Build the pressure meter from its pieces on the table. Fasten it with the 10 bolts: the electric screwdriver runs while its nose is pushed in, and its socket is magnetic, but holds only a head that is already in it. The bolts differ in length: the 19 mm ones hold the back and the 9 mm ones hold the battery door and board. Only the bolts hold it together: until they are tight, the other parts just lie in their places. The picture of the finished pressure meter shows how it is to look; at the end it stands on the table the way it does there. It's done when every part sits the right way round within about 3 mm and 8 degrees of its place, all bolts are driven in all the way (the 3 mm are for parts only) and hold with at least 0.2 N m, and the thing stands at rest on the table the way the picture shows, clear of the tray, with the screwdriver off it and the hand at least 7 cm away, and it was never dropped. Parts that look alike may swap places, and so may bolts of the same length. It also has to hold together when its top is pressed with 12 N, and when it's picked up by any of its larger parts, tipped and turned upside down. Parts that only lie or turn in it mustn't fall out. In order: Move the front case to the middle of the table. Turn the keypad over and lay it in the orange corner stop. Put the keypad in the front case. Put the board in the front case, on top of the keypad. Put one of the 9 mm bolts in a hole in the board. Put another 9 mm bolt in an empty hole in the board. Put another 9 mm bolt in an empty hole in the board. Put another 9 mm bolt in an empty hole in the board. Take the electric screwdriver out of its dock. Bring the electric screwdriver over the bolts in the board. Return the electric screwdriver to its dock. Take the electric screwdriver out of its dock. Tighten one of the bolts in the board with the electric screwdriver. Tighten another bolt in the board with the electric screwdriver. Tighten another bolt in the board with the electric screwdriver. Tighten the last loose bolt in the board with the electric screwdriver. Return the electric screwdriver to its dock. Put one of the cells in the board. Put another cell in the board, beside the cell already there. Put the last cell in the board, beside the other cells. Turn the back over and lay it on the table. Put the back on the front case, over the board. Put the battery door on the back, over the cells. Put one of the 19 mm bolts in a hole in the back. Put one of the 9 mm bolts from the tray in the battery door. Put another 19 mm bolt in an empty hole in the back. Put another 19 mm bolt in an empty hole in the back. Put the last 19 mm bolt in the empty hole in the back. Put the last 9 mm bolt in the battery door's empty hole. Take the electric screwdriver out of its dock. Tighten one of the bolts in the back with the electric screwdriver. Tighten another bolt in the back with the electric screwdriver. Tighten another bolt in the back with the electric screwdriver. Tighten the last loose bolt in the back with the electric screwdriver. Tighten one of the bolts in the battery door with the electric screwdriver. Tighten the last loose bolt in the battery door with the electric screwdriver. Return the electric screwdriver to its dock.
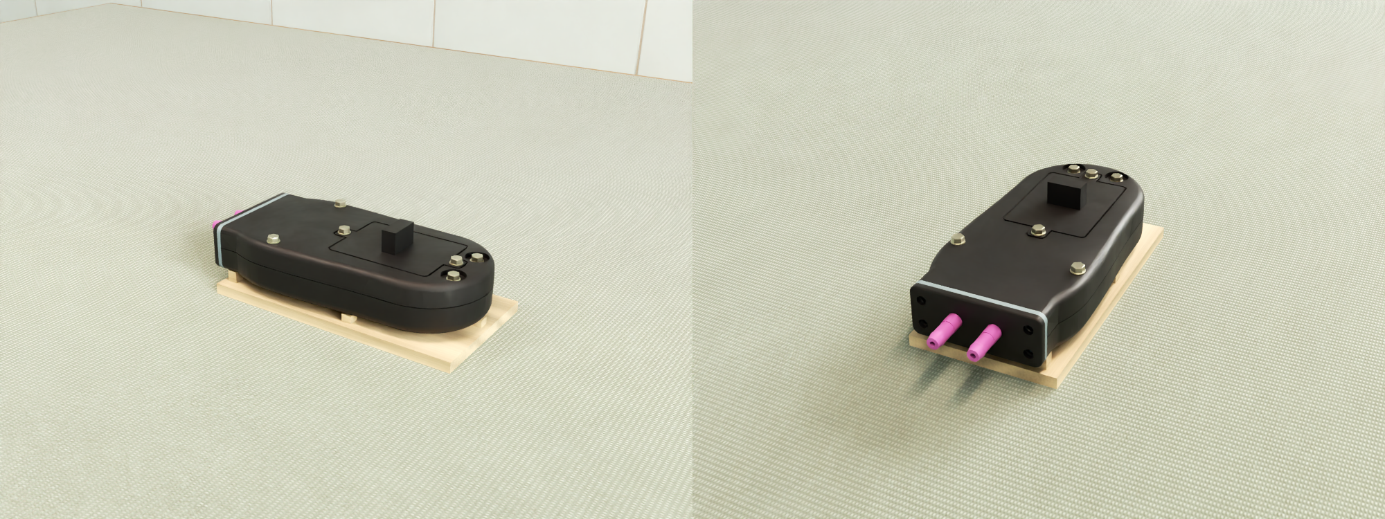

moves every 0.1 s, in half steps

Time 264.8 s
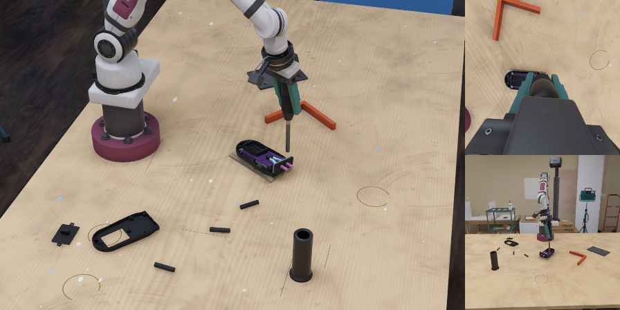C538 R531753619521596518568499427032

R500486500500502500500
R499464498500506500500
R501450475499516498500
R505452436499528498500
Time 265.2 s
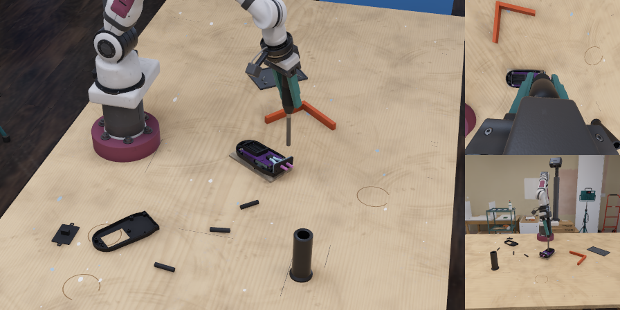C538 R531746615523596516562498421032

R507458408501540497500
R503464396499548496500
R502468391498554494500
R501468389498558494500
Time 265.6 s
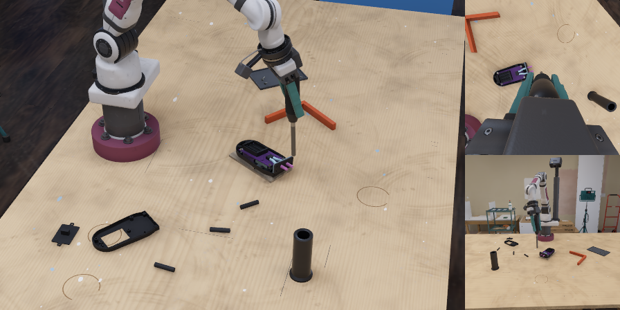C538 R532738593530595507531497405032

R501470389498560494500
R499476389496562495500
R499480389496562495500
R501480389498562494500
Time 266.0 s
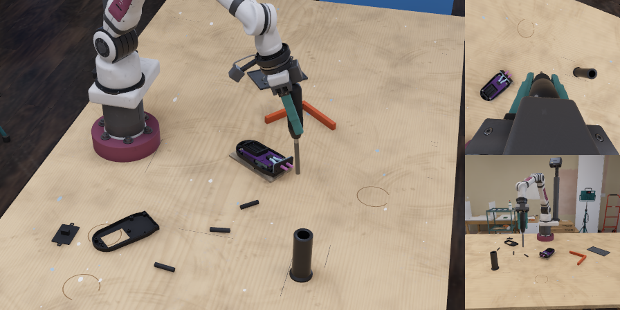C538 R532734571533594492487496401032

R501482389498562492500
R496486386498560492500
R494492387496556495500
R492496387496552495500
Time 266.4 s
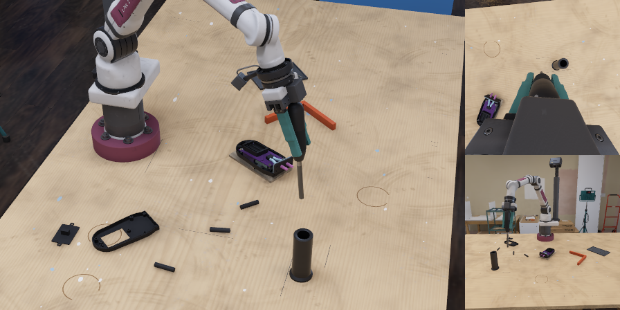C538 R531731548530593479448497414032

R495498397496544495500
R497498409499534496500
R498506432499526496500
R500520460497516497500
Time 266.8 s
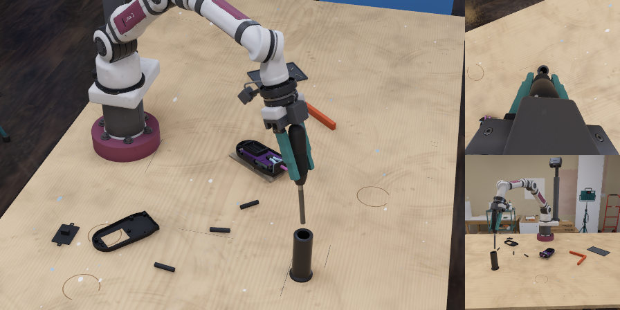C538 R530732531527592472430499429032

R502522480497510499500
R502514493
hold
hold
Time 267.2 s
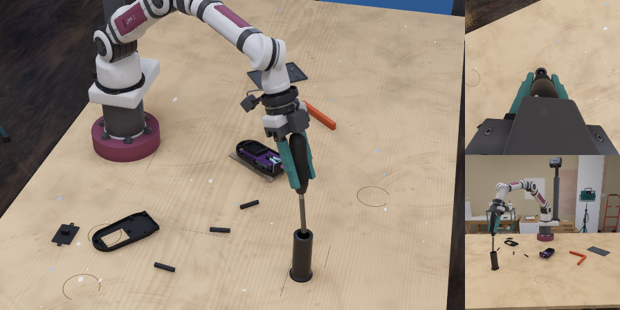C538 R531735530527592470428498431032

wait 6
R498498501
hold
hold
hold
R502504499
R503522497503498501500
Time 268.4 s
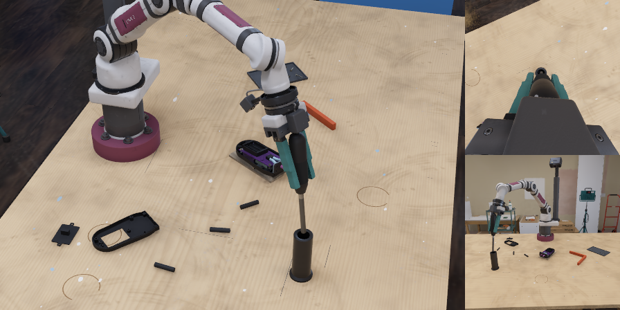C538 R530735530526592470428498431032

R503542495506498505500
R504550492508498504500
R504550492506500505500
R505546494506500505500
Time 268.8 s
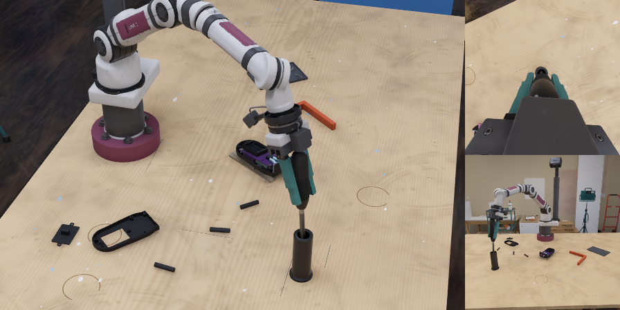C538 R531745528524594475429499430032

R505542496
R505538496503500503500
R503538497503500503500
R503534497503500503500
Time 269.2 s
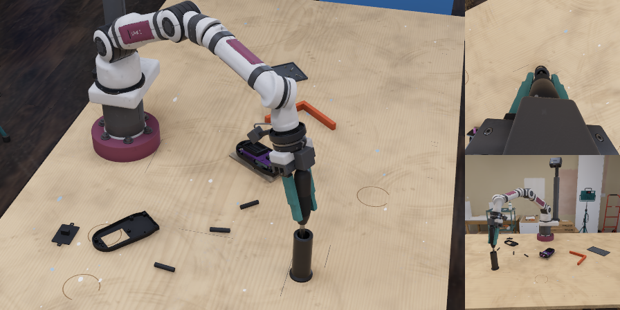C538 R532754528521595478429499430032

R503530495503500503500
R503526497503500503500
R501524497503500501500
R501522497503500501500
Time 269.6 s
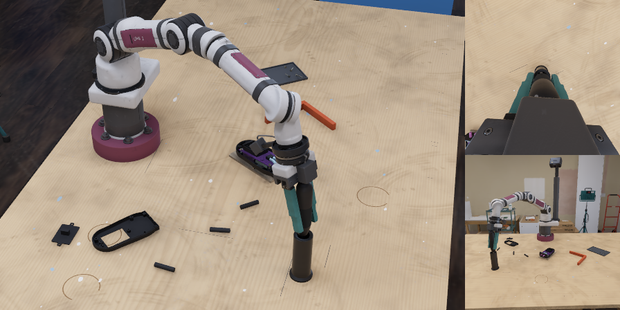C538 R533760527519596480429499430032

R501518497503500501516
R502510499
hold
hold
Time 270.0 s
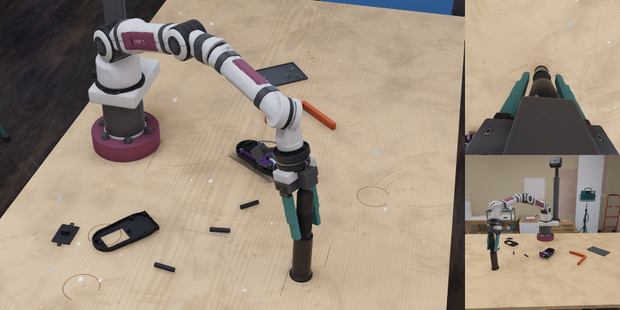C538 R533763527519596481429500430048

hold
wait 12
R490498507
R474494523
R459490544
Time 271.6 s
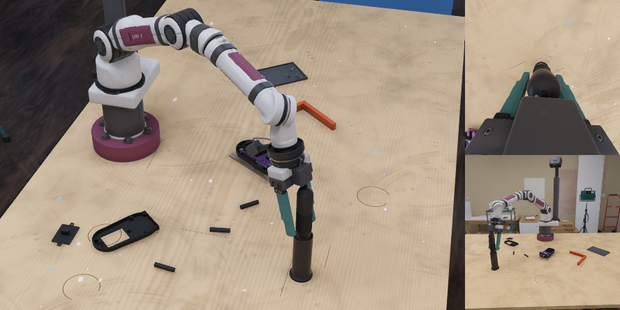C538 R529762530519596481429500430048

R451488563501502504500
R457490584502502508500
R475494602503502510500
R489502612503502510500
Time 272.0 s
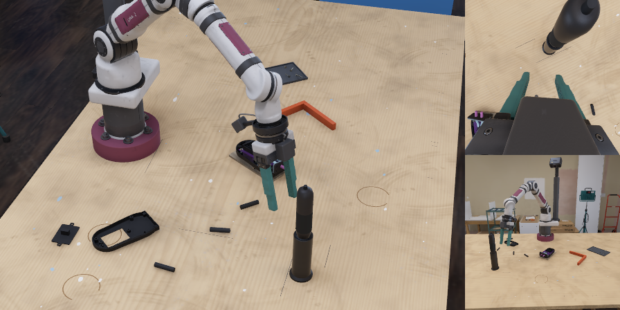C538 R522760548515597480428497431048

R494508615505502511500
R496512614505500511478
R496518614506500513500
R498520614506502513500
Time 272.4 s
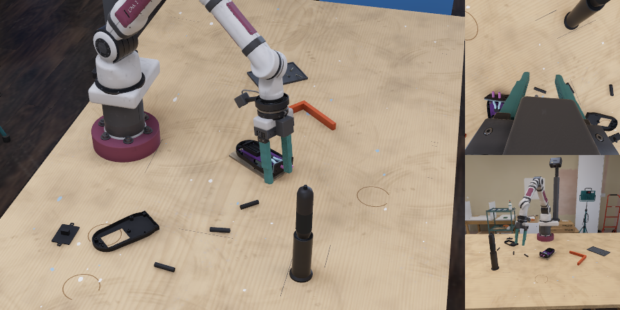C538 R521763572508598482428493431041

R498520614506502513500
R497524612505502511500
R493532611505502511500
R489534608505502511500
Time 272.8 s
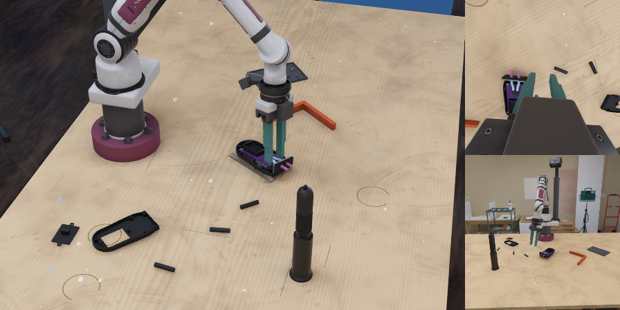C538 R520769595500599484428489432026

R491530605505502509500
R495530598504502507500
R499532586504502505500
R501534565504500505500
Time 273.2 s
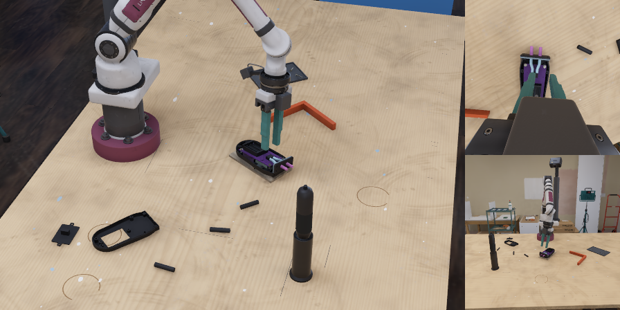C538 R519775614495599485427486433026

R498534540503500503500
R498528520
hold
hold
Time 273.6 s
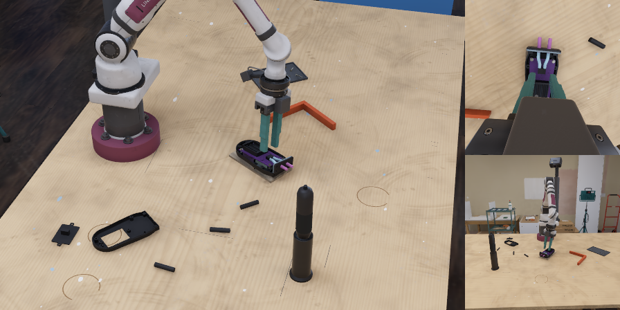C538 R519780617494599486427486433026

hold
hold
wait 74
R500502500
R502510499
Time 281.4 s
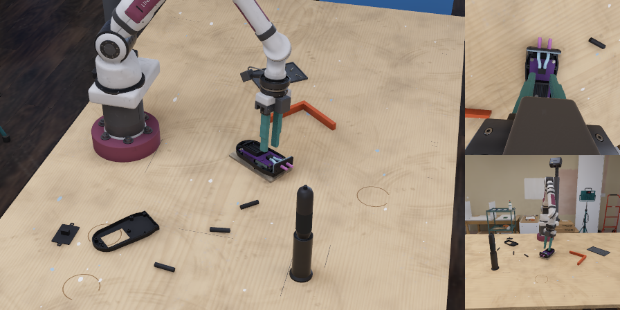C538 R519780617494599487427486433026

R502520499
R499522498
R499520498
R499518498
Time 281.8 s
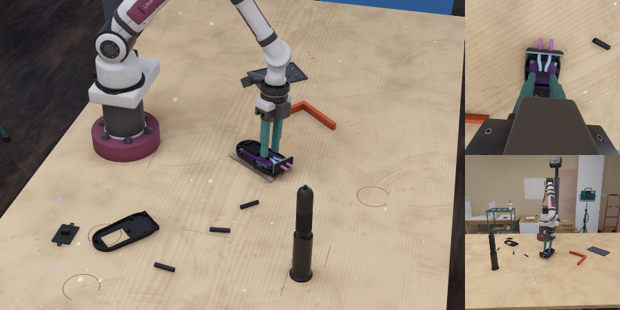C538 R519784617494599487427486433026

R499516498
R499510498
R499504498502500499474
hold
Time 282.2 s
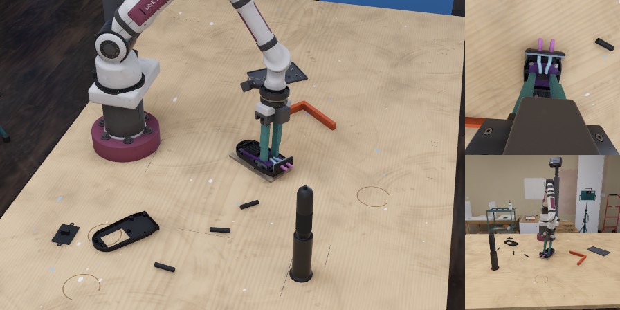C538 R519786617494599487427487433026

R500500500500500500500
hold
hold
hold
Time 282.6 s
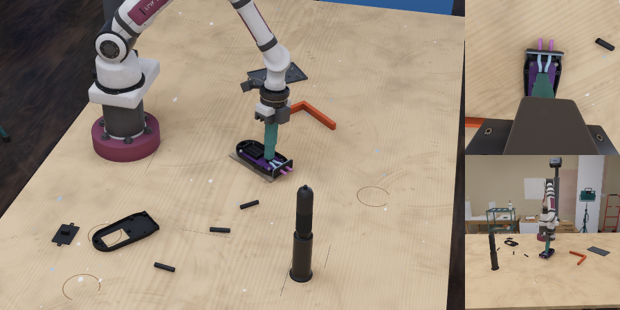C538 R519786617494599487427487433000

hold
hold
hold
hold
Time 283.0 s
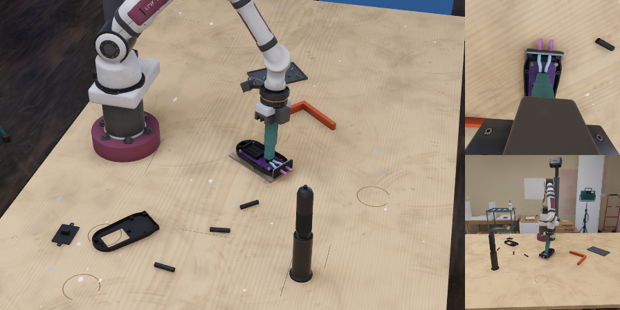C538 R519786617494599487427487433000

hold
hold
hold
hold
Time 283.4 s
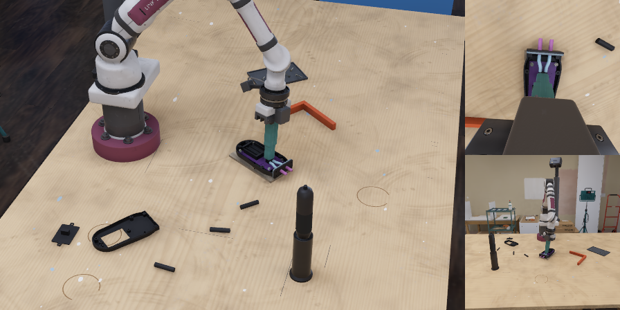C538 R519786617494599487427487433000

hold
hold
hold
hold
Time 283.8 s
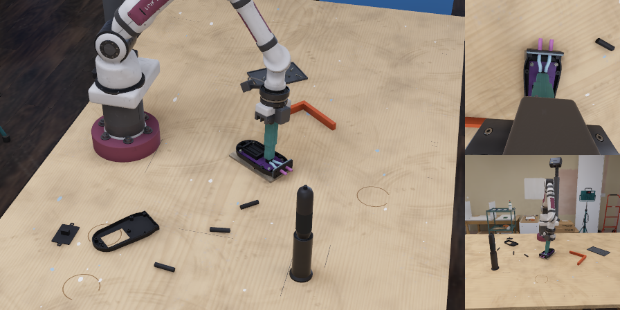C538 R519786617494599487427487433000

hold
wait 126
R500494500
R500470500
R501444491499500498500
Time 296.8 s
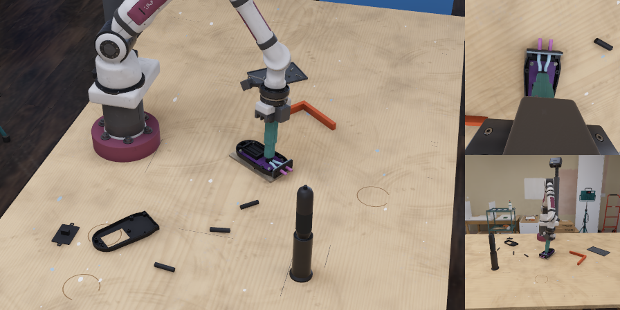C538 R519784617494599487427487433000

R502426466499500496500
R503420441496498495540
R508418424496498493540
R512422417493498492540
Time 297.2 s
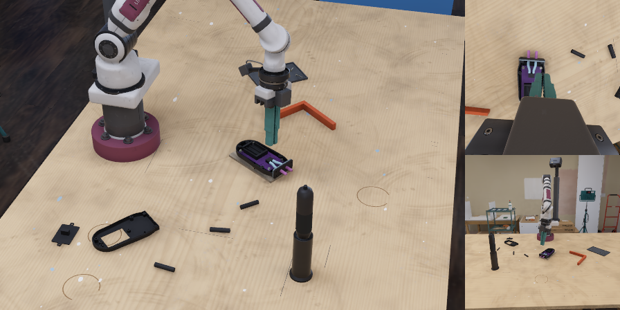C538 R520767606498599486427489432010

R515428412493500492538
R515432407493500490500
R515436405493498490500
R516436403493498490500
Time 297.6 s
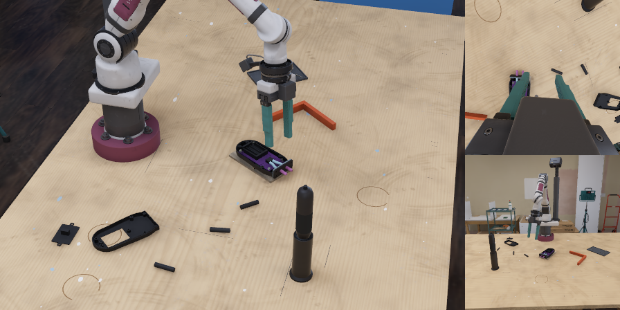C538 R523753587506598482427492432048

R520440402492498488500
R524442402492498488500
R526446400490498488500
R522450397490498488500
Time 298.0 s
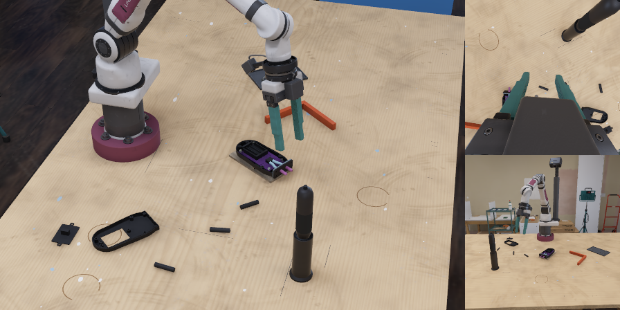C538 R527741567514597478428495431048

R521456393492498488500
R520460389492500488500
R518470388493500490500
R516478390493498492500
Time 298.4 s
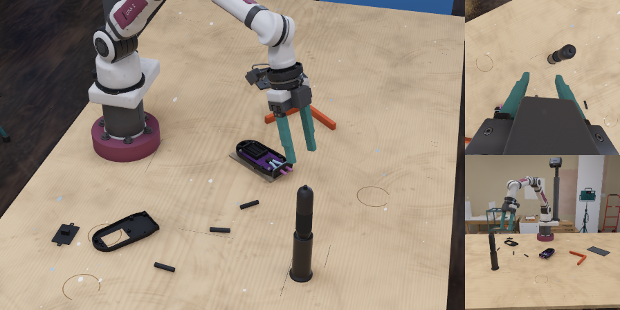C538 R531733545521594475428497431048

R513486402493498492500
R511494419494500494500
R508510445496500495500
R504522467
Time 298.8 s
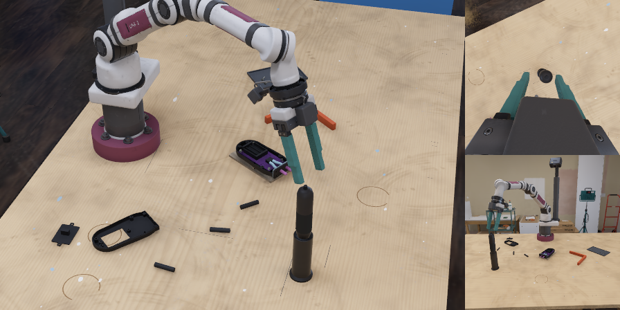C538 R534731529525593473429499430048

R502518485497500497500
hold
hold
hold
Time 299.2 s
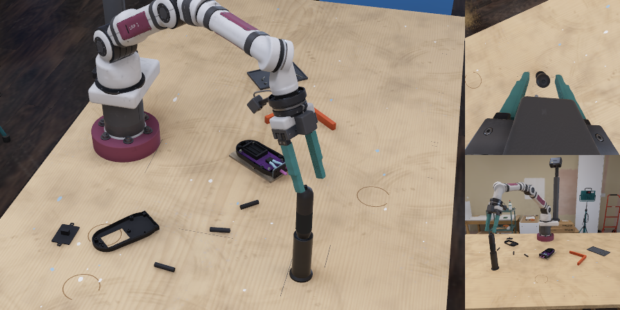C538 R534734527526592472429499430048

hold
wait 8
R500504500
R497532499503500503500
R494562495506500506500
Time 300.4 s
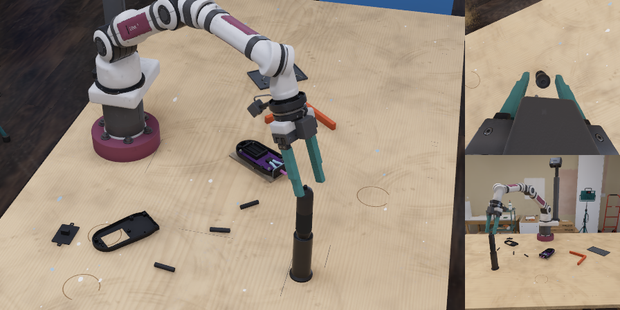C538 R533738527525593473429499430048

R496576495508500506500
R499572498508500506500
R500564500506500506500
R500558500506500506500
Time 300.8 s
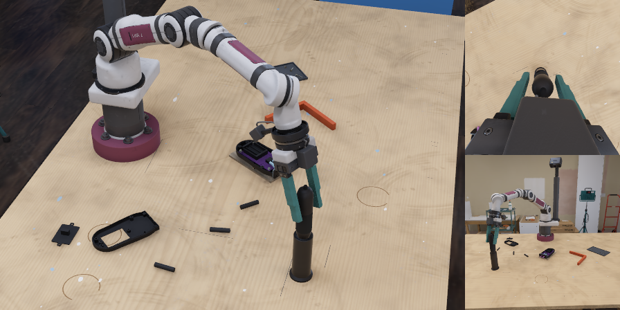C538 R533753526520595478429499430048

R500552500506500505500
R500544500505500503500
R500534500503500503500
R500528500
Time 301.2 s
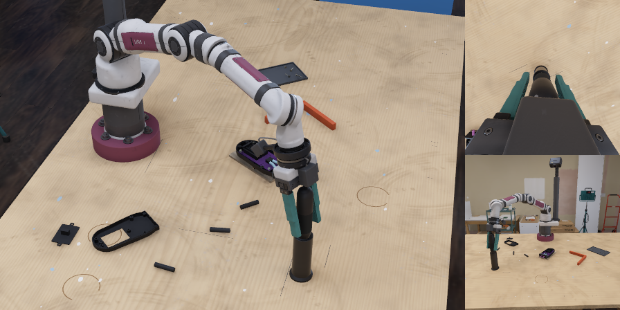C538 R533761526518597481429499430048

R500518500
R500506500500500500460
R500500500500500500460
R500500500500500500460
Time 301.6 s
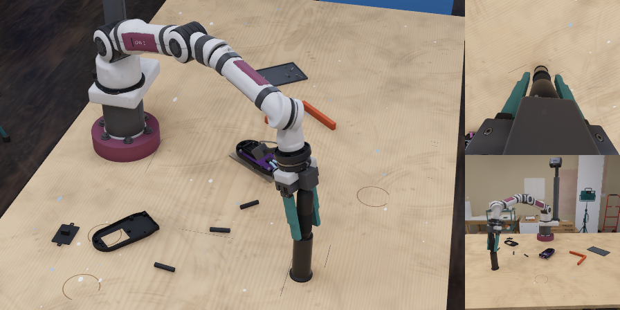C538 R533763526518597481429499430039

R500500500500500500460
R500500500500500500468
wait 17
R500496500
R499482503
R497466505497500497500
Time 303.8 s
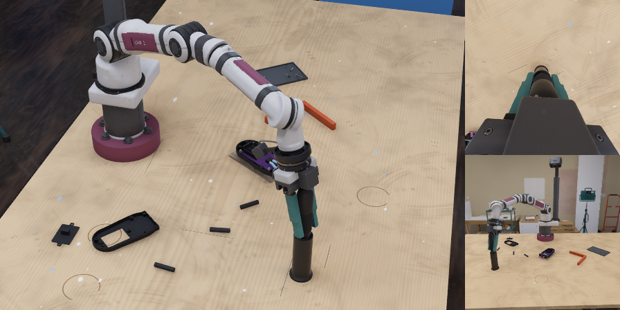C538 R533762527518597481429499430032

R495450506494500495500
R494438506494500495500
R489426505494500494500
R485418507491500492500
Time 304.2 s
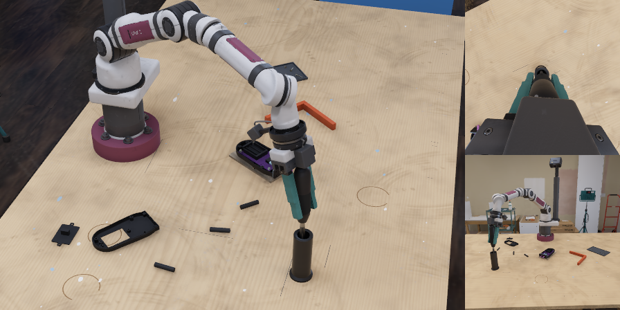C538 R532750528522595477429499430032

R488412510491500492500
R493414517494496495500
R499424530497484499500
R505446551499472503500
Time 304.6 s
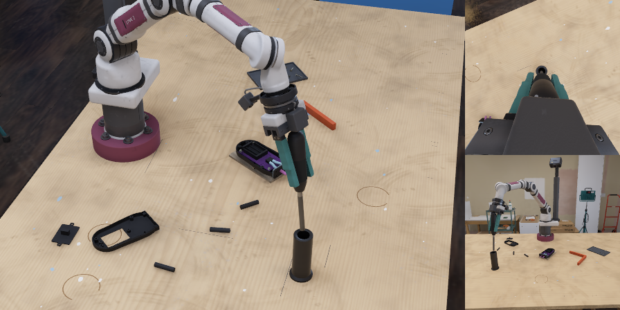C538 R530733531527593474432499427032

R510476581501462504500
R512500601502456506500
R510510608502450506500
R505514610502446506500
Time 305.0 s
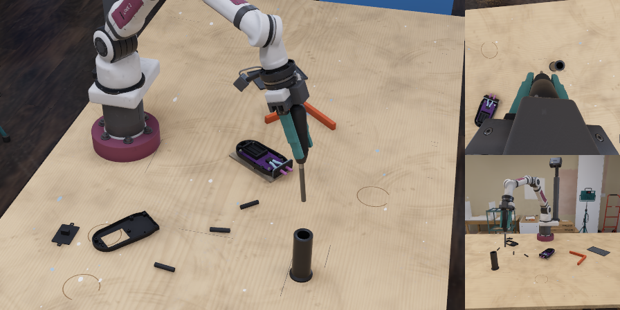C538 R532730550531593482457496410032

R501516611502444506500
R501516611502442508500
R502516608502442508500
R503518606504442507500
